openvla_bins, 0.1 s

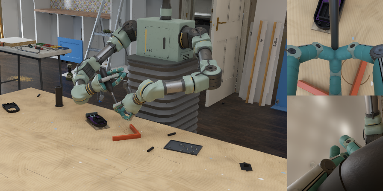R -110 -105 1759, 84 -43 -33, 37 2 93, 21, tips 0 27 135, 11 11 155, -12 7 154. L -109 81 1754, -55 43 71, 42 -60 68, 0, tips 0 8 132, 6 -4 132, -6 -3 131. Base. Camera 689, 3 -96 -29

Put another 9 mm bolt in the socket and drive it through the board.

129 127 127 130 128 129 48 128 128 128 128 128 128 127 128 128 128 128 128 128 128 128 0 128 128 128 128 128 128 128 128 128 128 128 128
